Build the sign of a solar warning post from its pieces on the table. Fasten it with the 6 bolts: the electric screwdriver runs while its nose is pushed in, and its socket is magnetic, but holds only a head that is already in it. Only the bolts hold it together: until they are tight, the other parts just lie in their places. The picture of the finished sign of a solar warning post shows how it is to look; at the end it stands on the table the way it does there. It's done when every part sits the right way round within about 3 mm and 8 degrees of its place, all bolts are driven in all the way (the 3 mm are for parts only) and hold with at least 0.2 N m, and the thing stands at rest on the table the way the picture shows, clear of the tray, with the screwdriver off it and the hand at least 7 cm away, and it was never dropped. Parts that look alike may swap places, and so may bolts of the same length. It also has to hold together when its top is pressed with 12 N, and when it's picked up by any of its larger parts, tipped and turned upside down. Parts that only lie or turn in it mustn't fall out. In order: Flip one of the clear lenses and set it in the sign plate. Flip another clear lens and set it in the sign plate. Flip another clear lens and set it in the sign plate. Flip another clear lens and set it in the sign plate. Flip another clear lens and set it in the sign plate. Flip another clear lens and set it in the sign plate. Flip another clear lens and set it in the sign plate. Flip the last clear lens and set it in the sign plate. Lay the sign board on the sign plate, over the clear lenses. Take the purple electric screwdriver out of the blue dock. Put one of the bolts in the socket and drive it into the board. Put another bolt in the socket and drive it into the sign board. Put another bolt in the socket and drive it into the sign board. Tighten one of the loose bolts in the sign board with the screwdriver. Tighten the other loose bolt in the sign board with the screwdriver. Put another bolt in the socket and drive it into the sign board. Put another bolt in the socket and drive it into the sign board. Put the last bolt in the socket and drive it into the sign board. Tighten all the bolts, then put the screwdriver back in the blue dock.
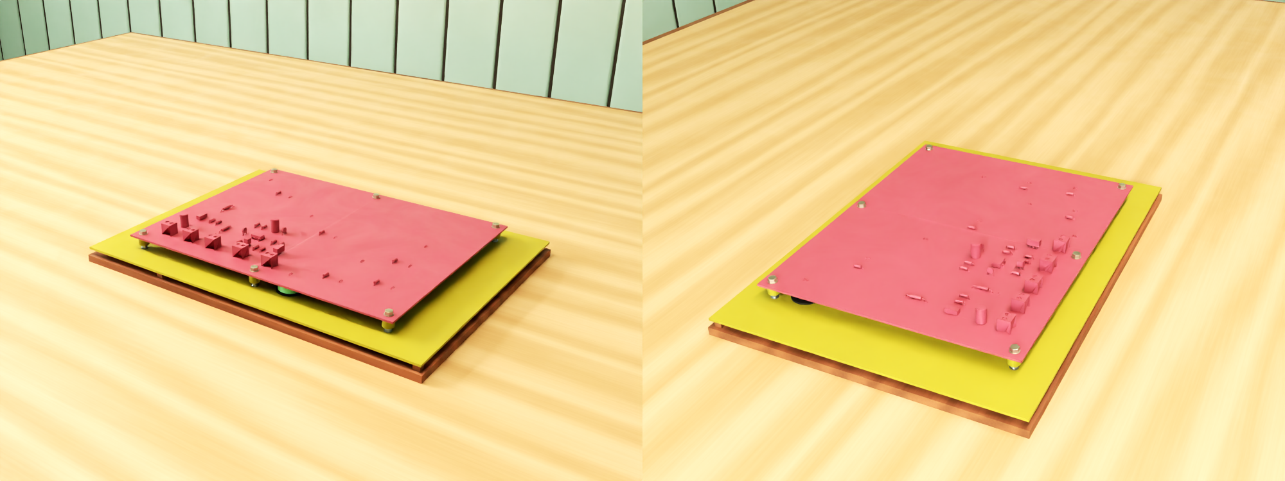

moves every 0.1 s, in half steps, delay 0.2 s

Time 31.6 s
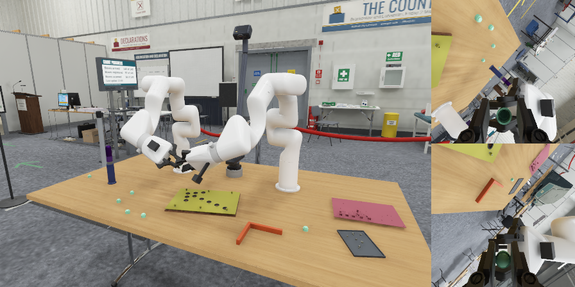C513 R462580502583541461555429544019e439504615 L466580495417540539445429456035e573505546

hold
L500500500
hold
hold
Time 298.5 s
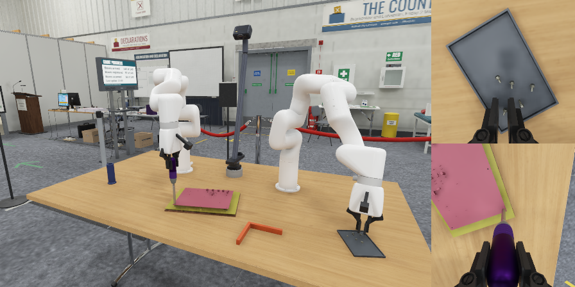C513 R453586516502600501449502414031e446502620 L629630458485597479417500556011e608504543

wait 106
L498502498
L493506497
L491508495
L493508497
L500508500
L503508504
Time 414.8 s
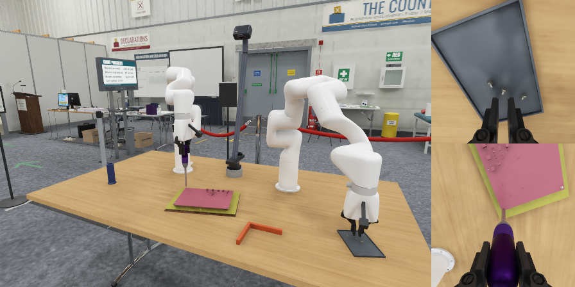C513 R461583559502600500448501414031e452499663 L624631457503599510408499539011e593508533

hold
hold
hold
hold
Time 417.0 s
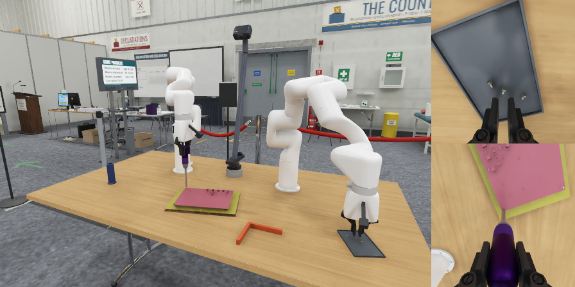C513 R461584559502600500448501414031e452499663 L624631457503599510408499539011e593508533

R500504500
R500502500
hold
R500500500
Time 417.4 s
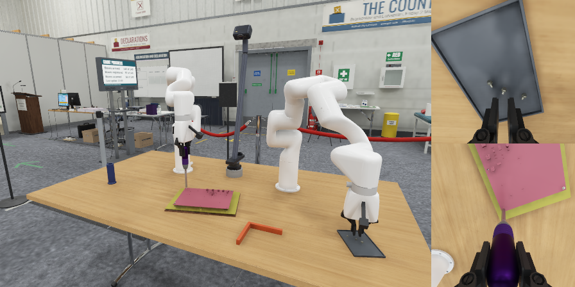C513 R461585559502600500448501414031e452499663 L624631457503599510408499539011e593508533

hold
R500500500
hold
R500502500
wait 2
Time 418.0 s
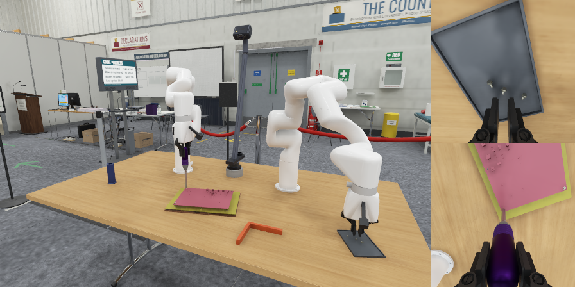C513 R461586559502600500448501414031e452499663 L624631457503599510408499539011e593508533

hold
hold
hold
hold
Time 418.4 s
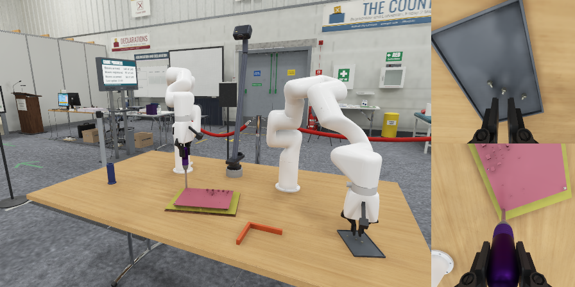C513 R461586559502600500448501414031e452499663 L624631457503599510408499539011e593508533

hold
hold
hold
hold
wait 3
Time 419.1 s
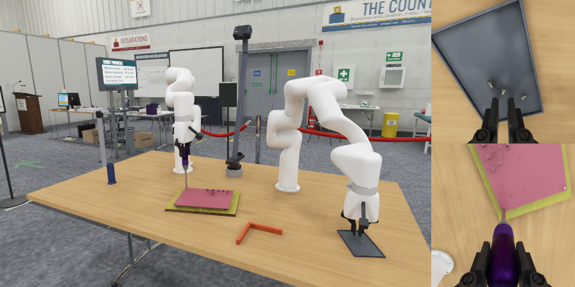C513 R461586559502600500448501414031e452499663 L624631457503599510408499539011e593508533

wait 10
R500504500
R500508500
R500512500
R500512500
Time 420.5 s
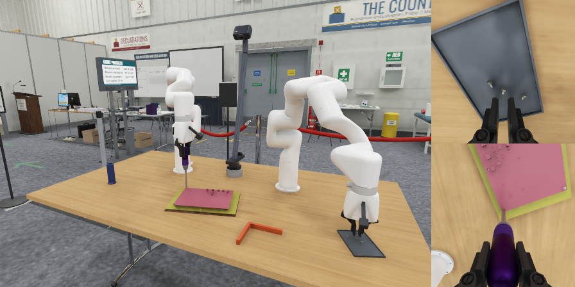C513 R461586559502600500448501414031e452499662 L624631457503599510408499539011e593508533

R500512502
R500510502
hold
hold
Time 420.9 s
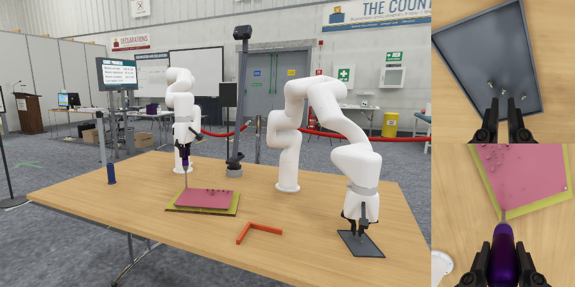C513 R461587559502600500448501414031e452499662 L624631457503599510408499539011e593508533

hold
hold
hold
hold
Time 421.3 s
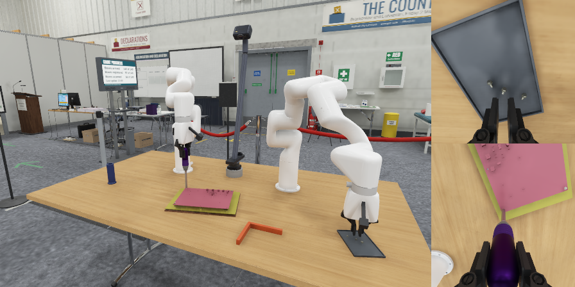C513 R462587559502600500448501414031e452499662 L624631457503599510408499539011e593508533

hold
R500510502
hold
hold
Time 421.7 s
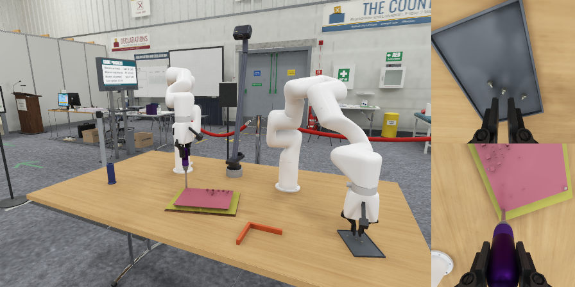C513 R462587559502600500448501414031e452499662 L624631457503599510408499539011e593508533

hold
hold
hold
hold
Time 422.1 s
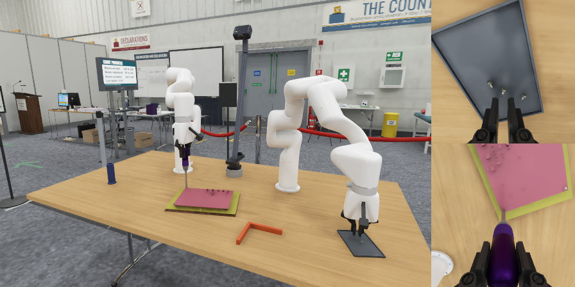C513 R462587559501600500448501414031e452499662 L624631457503599510408499539011e593508533

hold
hold
hold
R500510500
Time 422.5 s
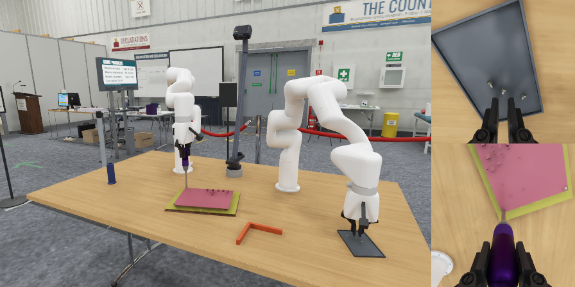C513 R462587559501600500448501414031e452499662 L624631457503599510408499539011e593508533

hold
hold
hold
hold
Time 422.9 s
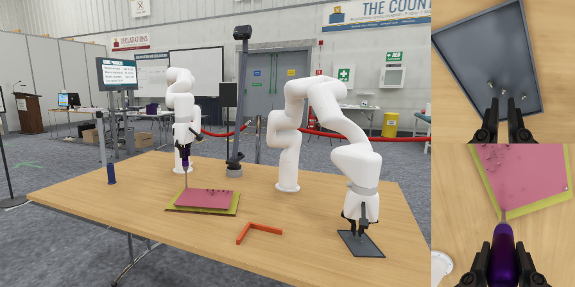C513 R462587559501600501448501414031e451499662 L624631457503599510408499539011e593508533

hold
hold
hold
hold
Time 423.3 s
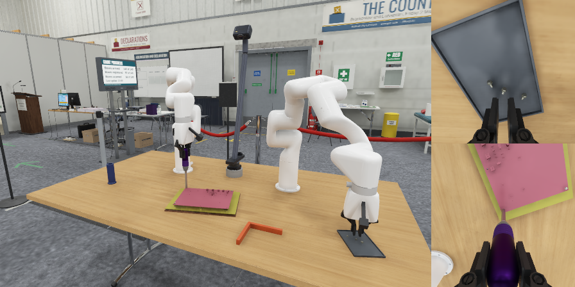C513 R462587559501600501448501414031e451499662 L624631457503599510408499539011e593508533

hold
hold
hold
hold
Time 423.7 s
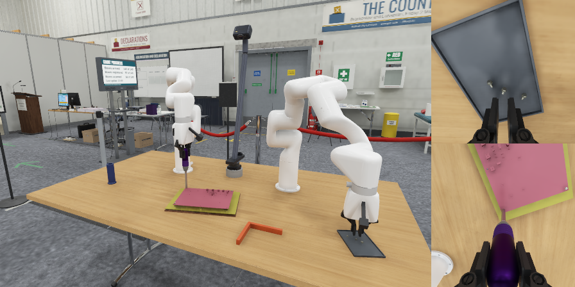C513 R462587559502600500449501414031e451499662 L624631457503599510408499539011e593508533

R498508502
hold
hold
Re481498495
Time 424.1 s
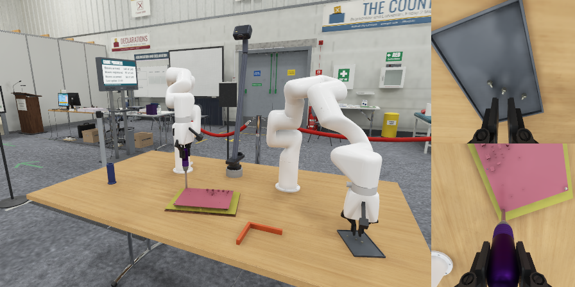C513 R462587559502600500448501414031e451499662 L624631457503599510408499539011e593508533

hold
hold
hold
hold
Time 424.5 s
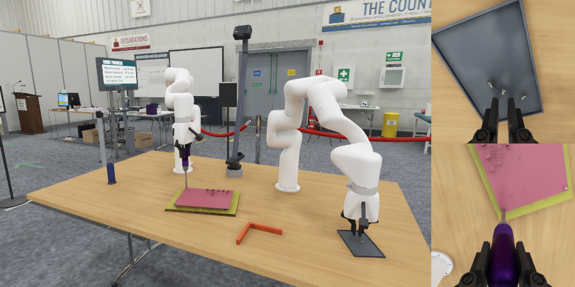C513 R461587559502600500448501414031e449499662 L624631457503599510408499539011e593508533

R500506502
R500502502
R500496502
R500492500
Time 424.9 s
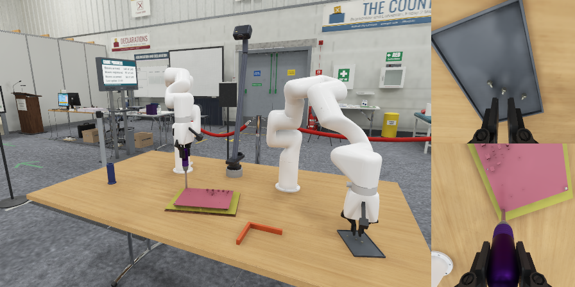C513 R462587559502600500448501414031e449499662 L624631457503599510408499539011e593508533

R500484500
R499474496
R498464488
R494464477
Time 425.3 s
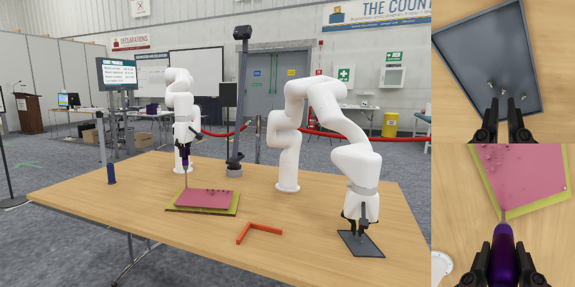C513 R461584559502600500448501414031e449499663 L624631457503599510408499539011e593508533

R491462461
R488462443
R487466427
R485474415
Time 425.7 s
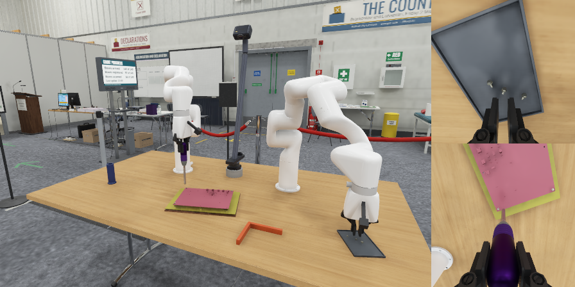C513 R460577552502600500448501414031e449498657 L624631457503599509408499539011e593508533

R484484407
R481496404
R482508406
R484518420
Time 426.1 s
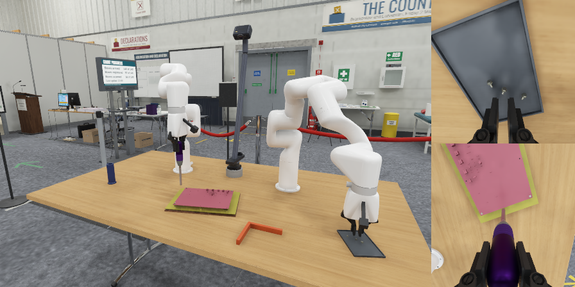C513 R457574533502600501448501414031e448497639 L624631457503599509408499539011e593508533

R488528431
R489532449
R494532465
R498524478
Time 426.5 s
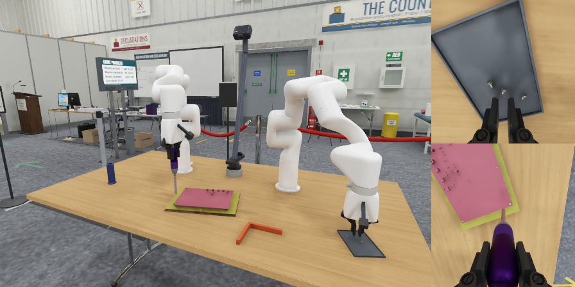C513 R454580518502600501448501414031e447500624 L624631457503599510408499539011e593508533

R503518491
R502510498
hold
hold
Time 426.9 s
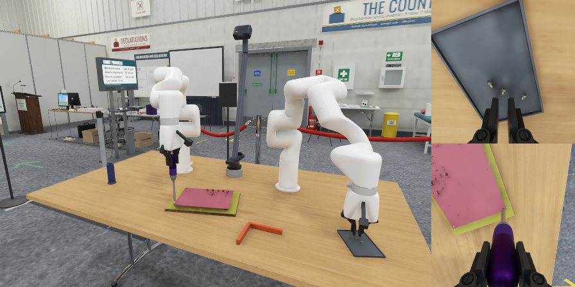C513 R454584516502600500448501414031e446501621 L624631457503599510408499539011e593508533

R500498500
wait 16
R500500500
R500504500
R500508500
R500508500
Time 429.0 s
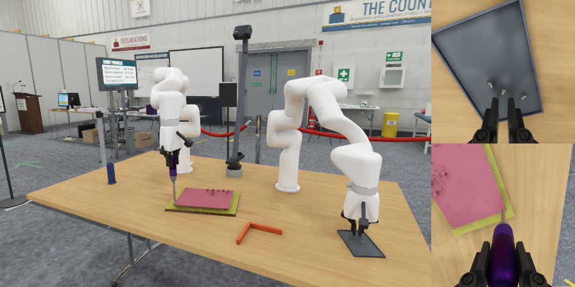C513 R453585516502600500448501414031e446501621 L624631457503599510408499539011e593508533

R500504498
hold
hold
R502500498
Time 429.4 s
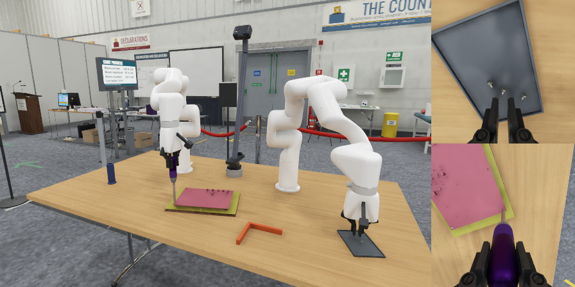C513 R453586516502600500448501414031e446501620 L624631457503599510408499539011e593508533

hold
hold
R502498502
R502498502
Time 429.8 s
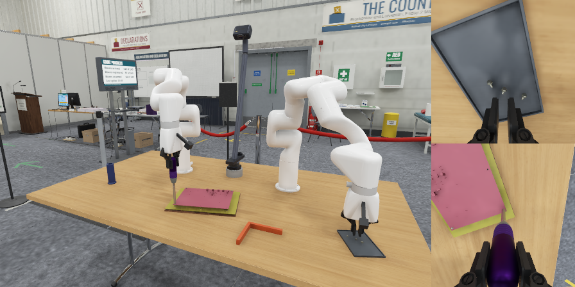C513 R454586516501600500448501414031e446502620 L624631457503599510408499539011e593508533

R503500504
R501500504
hold
R496502501
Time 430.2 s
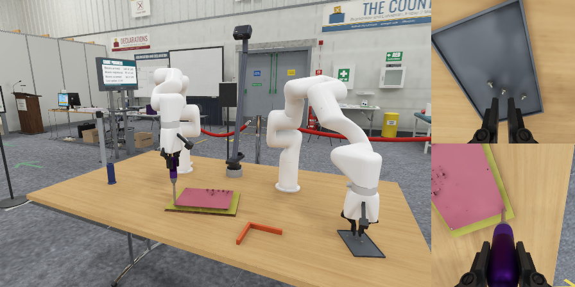C513 R454586516501600499448500414031e446501621 L624631457503599510408499539011e593508533

hold
R496502499502500498500
hold
R500502498
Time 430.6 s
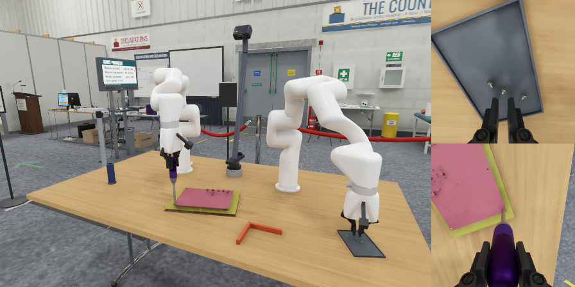C513 R453586516502600500449501414031e446501621 L624631457503599510408499539011e593508533

hold
R502500500
R502500502
hold
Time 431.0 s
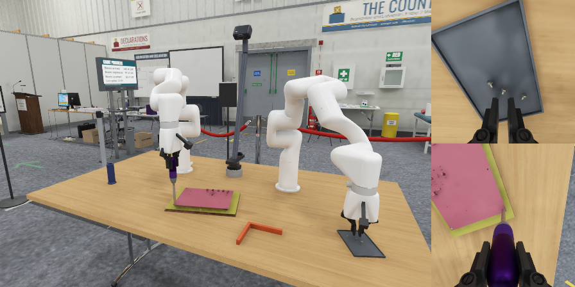C513 R453586516502600500448501414031e446502620 L624631457503599510408499539011e593508533

hold
hold
hold
hold
